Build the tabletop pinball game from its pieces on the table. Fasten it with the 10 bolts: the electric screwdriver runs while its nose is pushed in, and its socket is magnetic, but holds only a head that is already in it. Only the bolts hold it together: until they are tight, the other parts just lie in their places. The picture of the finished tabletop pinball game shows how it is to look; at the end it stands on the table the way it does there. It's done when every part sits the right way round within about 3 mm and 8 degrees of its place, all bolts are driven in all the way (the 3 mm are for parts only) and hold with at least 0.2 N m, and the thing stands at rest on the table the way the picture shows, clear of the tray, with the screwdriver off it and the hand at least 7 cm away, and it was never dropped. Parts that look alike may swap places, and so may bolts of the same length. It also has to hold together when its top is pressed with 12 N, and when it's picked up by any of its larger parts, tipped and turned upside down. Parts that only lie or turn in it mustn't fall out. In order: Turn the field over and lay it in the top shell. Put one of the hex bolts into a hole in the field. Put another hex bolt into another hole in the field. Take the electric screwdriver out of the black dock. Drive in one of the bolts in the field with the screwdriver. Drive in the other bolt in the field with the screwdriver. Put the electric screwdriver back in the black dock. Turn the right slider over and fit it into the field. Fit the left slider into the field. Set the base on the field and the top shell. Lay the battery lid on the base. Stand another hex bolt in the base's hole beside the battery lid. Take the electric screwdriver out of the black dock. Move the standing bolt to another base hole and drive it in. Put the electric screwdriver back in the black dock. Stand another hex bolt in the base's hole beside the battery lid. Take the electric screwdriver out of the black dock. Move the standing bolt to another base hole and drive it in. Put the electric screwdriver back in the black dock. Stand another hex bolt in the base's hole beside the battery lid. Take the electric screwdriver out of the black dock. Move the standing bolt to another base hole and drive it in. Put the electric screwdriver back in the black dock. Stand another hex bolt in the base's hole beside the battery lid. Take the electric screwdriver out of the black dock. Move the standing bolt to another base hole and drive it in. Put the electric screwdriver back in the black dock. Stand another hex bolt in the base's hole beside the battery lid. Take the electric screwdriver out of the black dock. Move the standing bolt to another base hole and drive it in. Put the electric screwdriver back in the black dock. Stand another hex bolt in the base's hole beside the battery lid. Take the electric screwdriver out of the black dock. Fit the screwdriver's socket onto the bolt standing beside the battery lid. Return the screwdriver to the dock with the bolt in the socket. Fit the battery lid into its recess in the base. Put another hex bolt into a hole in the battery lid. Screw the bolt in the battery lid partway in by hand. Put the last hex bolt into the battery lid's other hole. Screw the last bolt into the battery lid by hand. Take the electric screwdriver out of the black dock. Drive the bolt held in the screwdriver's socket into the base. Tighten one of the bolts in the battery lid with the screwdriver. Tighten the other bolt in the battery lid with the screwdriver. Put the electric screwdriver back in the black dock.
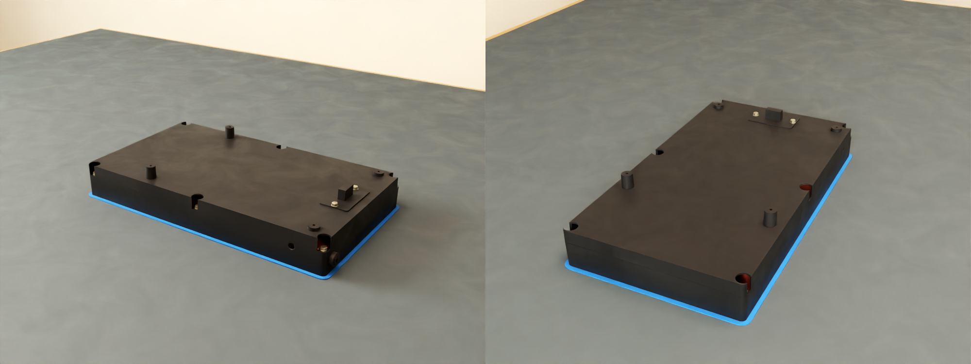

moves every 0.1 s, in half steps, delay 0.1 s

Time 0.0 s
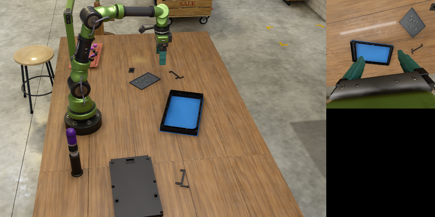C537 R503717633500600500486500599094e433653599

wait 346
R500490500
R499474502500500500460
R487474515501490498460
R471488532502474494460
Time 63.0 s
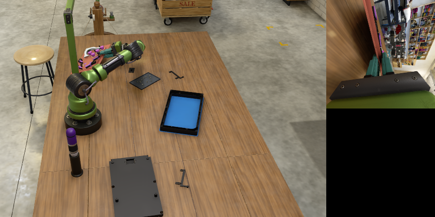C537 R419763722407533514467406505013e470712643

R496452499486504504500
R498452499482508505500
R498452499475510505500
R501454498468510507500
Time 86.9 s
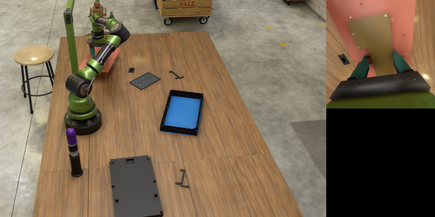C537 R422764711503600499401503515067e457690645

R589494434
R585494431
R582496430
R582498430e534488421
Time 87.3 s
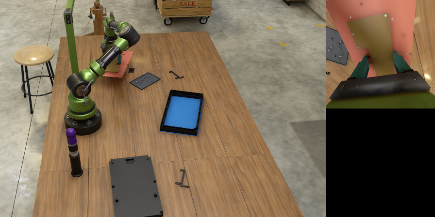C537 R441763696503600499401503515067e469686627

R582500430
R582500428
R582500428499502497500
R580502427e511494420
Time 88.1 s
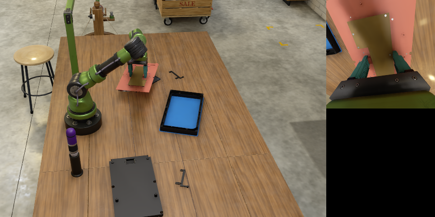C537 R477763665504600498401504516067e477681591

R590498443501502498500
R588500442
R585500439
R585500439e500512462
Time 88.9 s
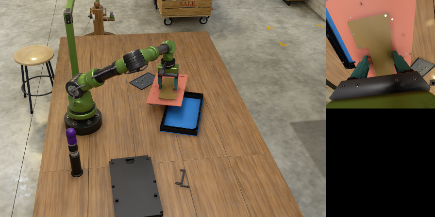C537 R516763638504600499401504516067e477685573

R580502429
R570502432
R562502438
R551502447499500497500
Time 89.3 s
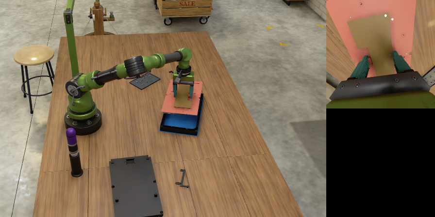C537 R533763623504600499402505517067e478689568

R539504458e508518490
R525512475
R513518492
R504516499
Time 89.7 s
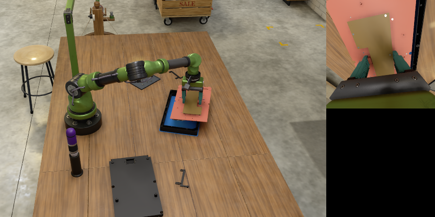C537 R542765613505600499402505517067e479693566

hold
hold
hold
hold
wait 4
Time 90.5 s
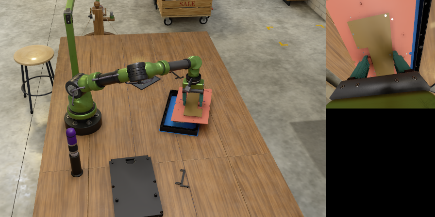C537 R543767613506600498402506517067e480694566

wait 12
R493500502
R484500505
R475502507
R468506508502500501500
R468512508
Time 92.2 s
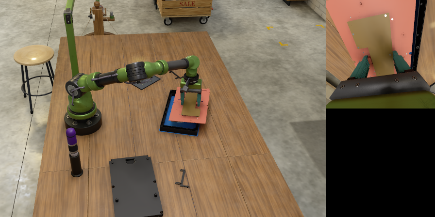C537 R539767614506600498402506517067e479692565

R470516507501500503500
R480518504
R489518503501500503500
R496516501
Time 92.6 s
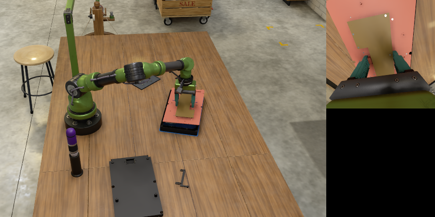C537 R533771615505600499402505517067e477692563

R497512501499500502500
R497508501
R497506501499500502500
R496504501
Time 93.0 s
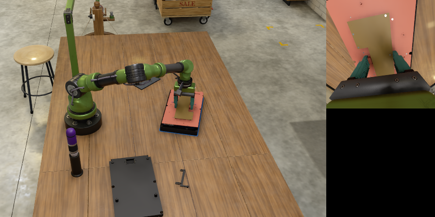C537 R532774616503600499402503517067e478693563

R493504502501500503500
R496504501501500503500
R496504501501500504500
R495506503501500504500
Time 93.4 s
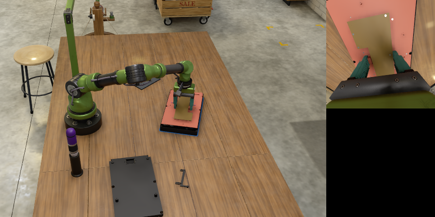C537 R532775616502600500401502517067e478694563

R496504501501500504500
R496504501501500504500
R496502501
hold
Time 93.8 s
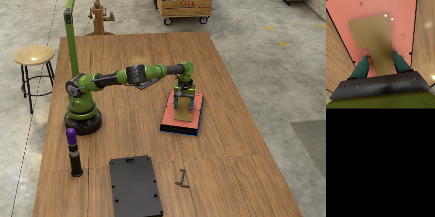C537 R532775616500600500401500517067e479694563

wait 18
R496500501
R496498499
R497498497
hold
R497500497
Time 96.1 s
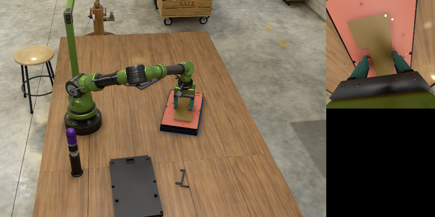C537 R532775615500600500401500517067e479694563

hold
R497498497
R497498497
R497498497
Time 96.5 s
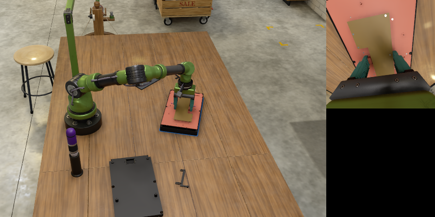C537 R532775615500600500401500517067e479694563

R497498497499500504500
hold
R496500499
R496500501
Re503506499
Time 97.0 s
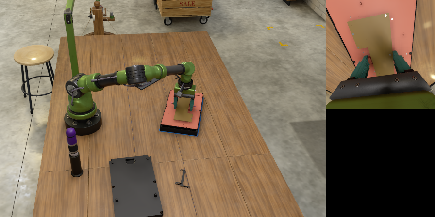C537 R532775615500600501401500517067e479694563

R497500503
hold
R496500505501500503500
R497500503
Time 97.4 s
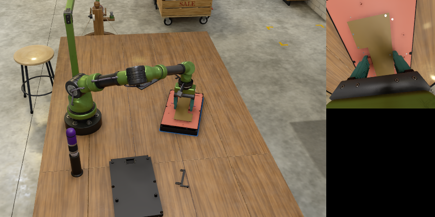C537 R532775615499600500401499517067e479695563

R499502502
R500502500500500500500
R503502499499502497500
R504502499
hold
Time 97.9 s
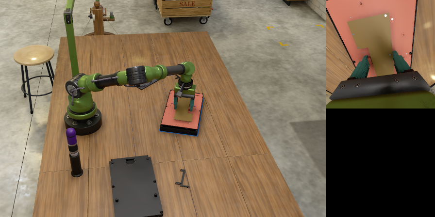C537 R532775615500600500402500517067e479695563

R503500499501500498500
R503500497
R501500496498498499500
R501500496498496499500
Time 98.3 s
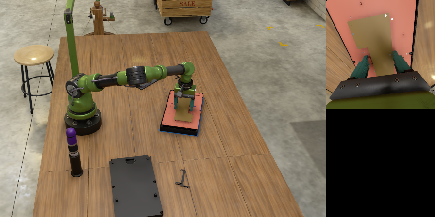C537 R532776615501600500401501517067e479695562

hold
R503502499
R503502499499498497500
R504502501499500497500
R504502501499502497500
hold
R504502501501504498500
R502502501501502498500
R502502501501500498500
R500504500500500500500
R498504499
R497504501
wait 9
R497504501
hold
hold
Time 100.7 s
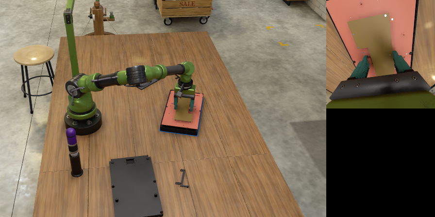C537 R532776615501600500401501517067e479695563

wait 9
R497502503
R496498505501500503500
R496496507
R496496507501500503500
hold
R496498501
hold
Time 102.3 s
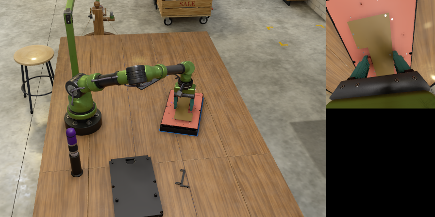C537 R532775616500600500401500517067e479695563

R496498499
hold
R497500497
R497500497
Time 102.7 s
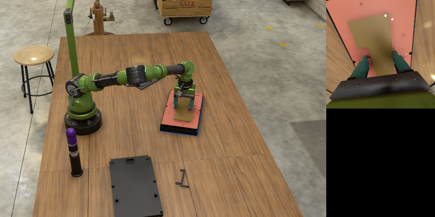C537 R532775616500600500401500517067e479695563

R497500497
R497498497
R497500497
R497500497
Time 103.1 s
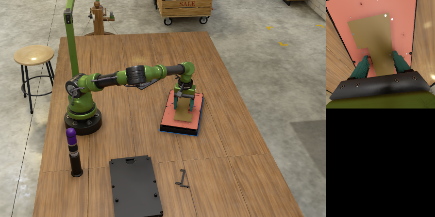C537 R532775615500600501401500517067e479695563

R497500495
R497500497
R496500499499498504500
R497502501
hold
R497500503
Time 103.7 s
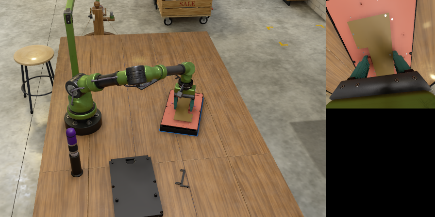C537 R532775615499600501401499517067e479695563

R496500505
R498500506
R498500508
R500500506
